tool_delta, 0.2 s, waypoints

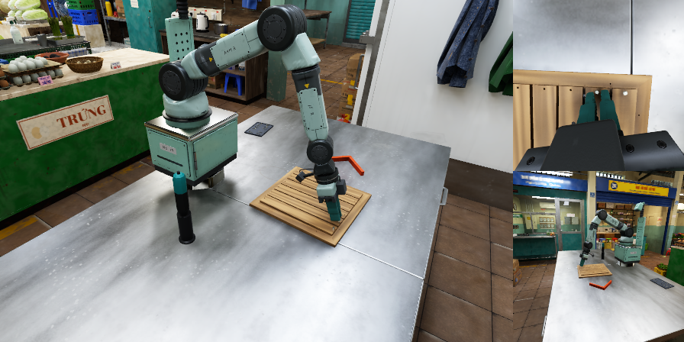R 256 601 716, 31 94 -16, -41 -3 -91, 10. Camera 649, 1 53 85, 100 -2 0

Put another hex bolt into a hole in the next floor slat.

R502496483500495500503
